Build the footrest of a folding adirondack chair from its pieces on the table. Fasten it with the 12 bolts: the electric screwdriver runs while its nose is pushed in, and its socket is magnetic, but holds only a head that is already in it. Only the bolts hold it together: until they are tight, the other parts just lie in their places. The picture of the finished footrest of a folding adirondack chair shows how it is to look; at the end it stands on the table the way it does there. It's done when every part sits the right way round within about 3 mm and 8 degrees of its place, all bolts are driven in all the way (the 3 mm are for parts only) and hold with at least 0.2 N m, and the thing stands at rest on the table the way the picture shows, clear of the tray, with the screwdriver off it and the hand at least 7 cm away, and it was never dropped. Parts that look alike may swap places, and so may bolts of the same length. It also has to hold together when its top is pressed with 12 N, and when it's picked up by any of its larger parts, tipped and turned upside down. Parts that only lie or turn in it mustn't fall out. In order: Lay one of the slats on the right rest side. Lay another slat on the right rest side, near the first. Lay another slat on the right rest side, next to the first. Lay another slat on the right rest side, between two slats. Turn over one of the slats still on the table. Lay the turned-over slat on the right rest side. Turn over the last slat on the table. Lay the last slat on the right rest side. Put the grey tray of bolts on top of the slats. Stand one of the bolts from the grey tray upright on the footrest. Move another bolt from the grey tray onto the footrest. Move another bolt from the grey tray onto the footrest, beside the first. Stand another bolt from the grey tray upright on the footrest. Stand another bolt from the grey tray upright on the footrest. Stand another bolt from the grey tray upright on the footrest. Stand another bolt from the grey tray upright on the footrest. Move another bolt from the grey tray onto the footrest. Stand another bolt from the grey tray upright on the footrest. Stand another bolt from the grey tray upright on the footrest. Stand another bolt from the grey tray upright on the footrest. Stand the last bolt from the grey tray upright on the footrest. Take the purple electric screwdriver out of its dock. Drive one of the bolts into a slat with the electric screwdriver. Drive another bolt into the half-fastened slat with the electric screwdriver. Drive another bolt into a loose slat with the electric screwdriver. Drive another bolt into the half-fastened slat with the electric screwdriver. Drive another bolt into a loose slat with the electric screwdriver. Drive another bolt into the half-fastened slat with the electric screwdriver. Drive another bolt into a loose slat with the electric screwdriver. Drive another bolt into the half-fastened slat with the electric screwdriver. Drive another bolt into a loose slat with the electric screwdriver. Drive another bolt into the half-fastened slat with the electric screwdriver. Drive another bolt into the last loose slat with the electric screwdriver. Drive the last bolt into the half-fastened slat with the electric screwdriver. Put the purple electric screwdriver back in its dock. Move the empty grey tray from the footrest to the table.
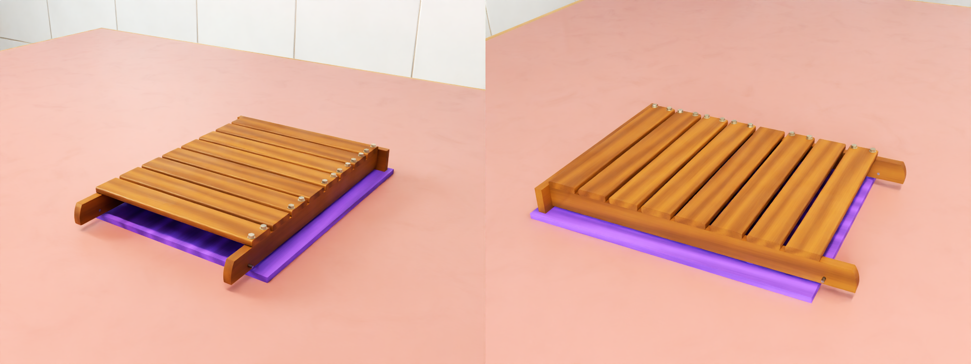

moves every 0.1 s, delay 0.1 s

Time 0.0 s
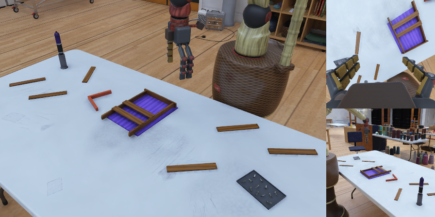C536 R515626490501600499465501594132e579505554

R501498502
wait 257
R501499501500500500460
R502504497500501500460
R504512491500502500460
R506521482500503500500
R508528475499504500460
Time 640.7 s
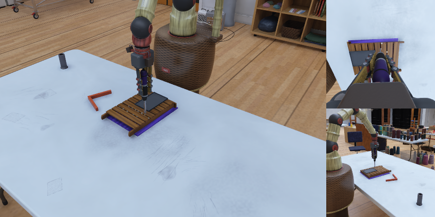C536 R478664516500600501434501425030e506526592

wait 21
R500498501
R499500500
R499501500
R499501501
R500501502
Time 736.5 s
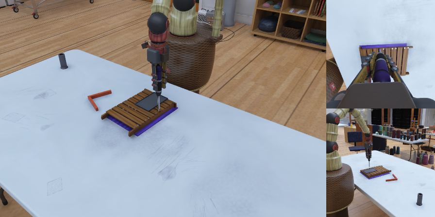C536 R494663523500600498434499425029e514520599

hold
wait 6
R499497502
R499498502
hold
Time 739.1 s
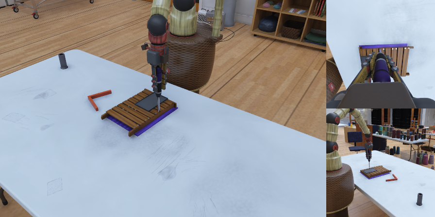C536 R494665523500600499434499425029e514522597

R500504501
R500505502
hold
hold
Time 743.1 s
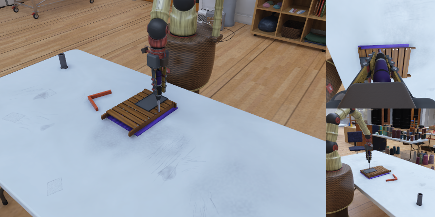C536 R494668523500600500435500424029e513524595

R500503502
hold
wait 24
R500500502
R500496502
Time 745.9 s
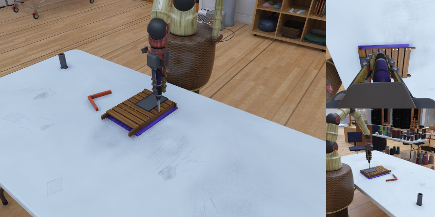C536 R494668523500600499434500424029e513523595

R500493502
R500491502
R500489502
R499488501
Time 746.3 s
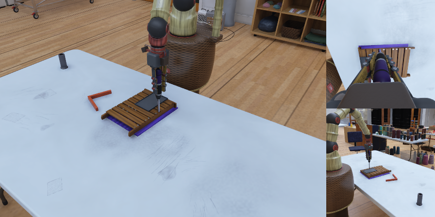C536 R494666523500600499434499425029e514521598

R493493503
R483496503
R471496504
R463495505
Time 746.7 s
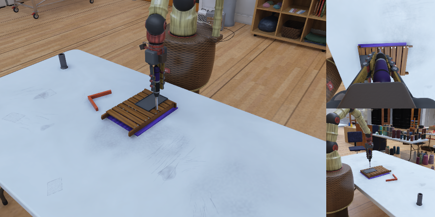C536 R489664523500600498434499424029e510521598

R460495507
R461496508
R468497506
R476499504
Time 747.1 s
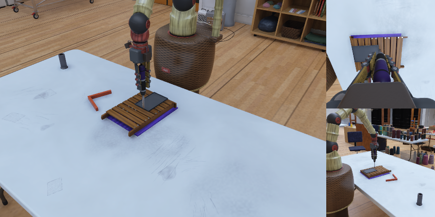C536 R474663525500600499434499425029e504522599

R485502504
R491502503
R496500502
hold
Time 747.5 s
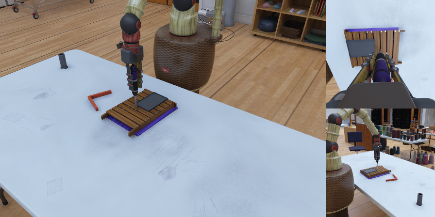C536 R466665527500600499434499425029e500524599

hold
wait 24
R500498501
R500499500
R500500500
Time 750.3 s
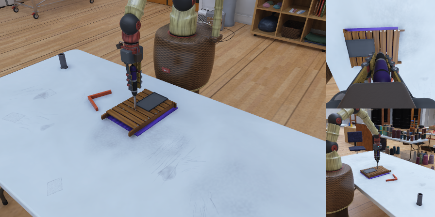C536 R466665526500600499434499425029e500524598

R499500501
R499500502499501500500
R500501502
R500501502
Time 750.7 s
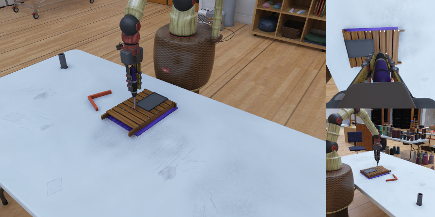C536 R466666526500600498434498425029e500524598

R501502502
R501503503
R500505503
hold
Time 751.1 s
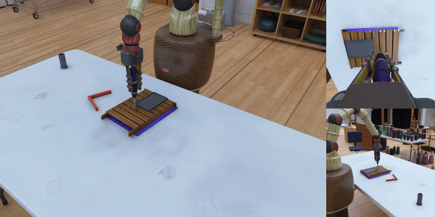C536 R466667526499600498434498425029e500525598

R500503502
R500503501500500500500
hold
hold
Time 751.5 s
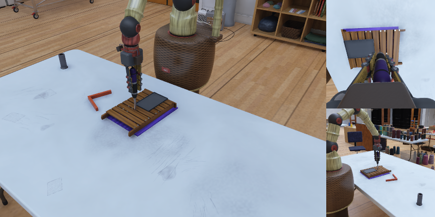C536 R466668526500600498434499425029e500525597

R500501503
hold
hold
hold
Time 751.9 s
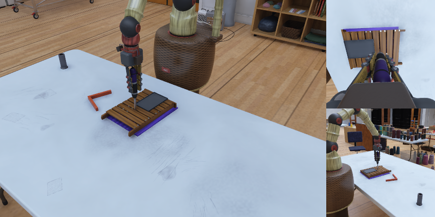C536 R466667526500600498434499425029e500525597

hold
hold
hold
hold
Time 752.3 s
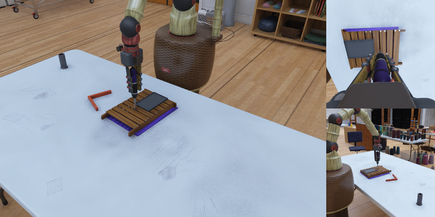C536 R466668526500600498434499425029e500525597

hold
hold
hold
hold
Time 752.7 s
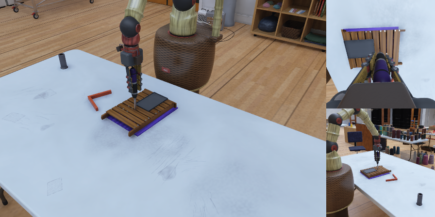C536 R466667526500600498434499425029e500525597

hold
hold
hold
hold
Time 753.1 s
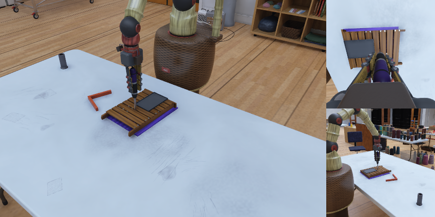C536 R466668526500600498434499425029e500525597

hold
hold
hold
hold
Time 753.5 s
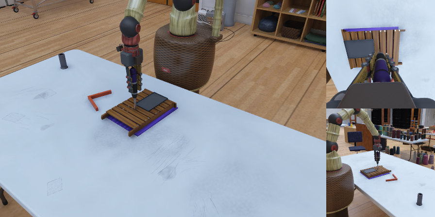C536 R466667526500600498434499425029e500525597

hold
hold
R500500502
R500496502
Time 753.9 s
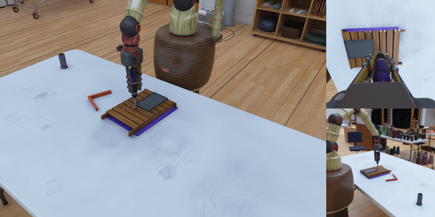C536 R466667526500600498434499425029e500525597

R501491502
R500485502
R501479502
R506481502
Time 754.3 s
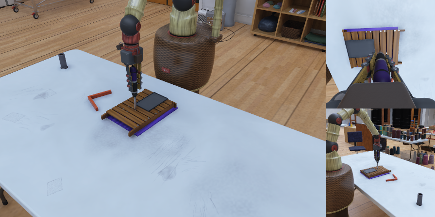C536 R466665526500600498434498425029e501524599

R515486502
R527492501
R537495500
R543498500
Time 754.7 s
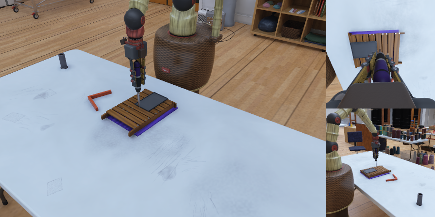C536 R475659526499600498434498425029e507519602

R543499501
R536499502
R527499502
R518500500
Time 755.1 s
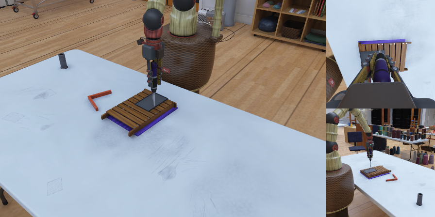C536 R492660526499600498434498425029e514518602

R512503500
R506504501
R502503501
hold
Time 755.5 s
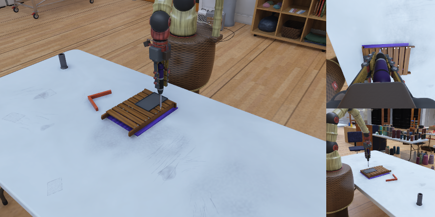C536 R497662526500600498434498425029e515519601

hold
hold
hold
hold
hold
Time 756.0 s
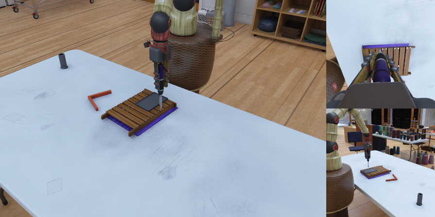C536 R497663526500600498434498425029e515519601

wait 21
R500497502
hold
R500498502
hold
R500499502
R500500502
R500500502
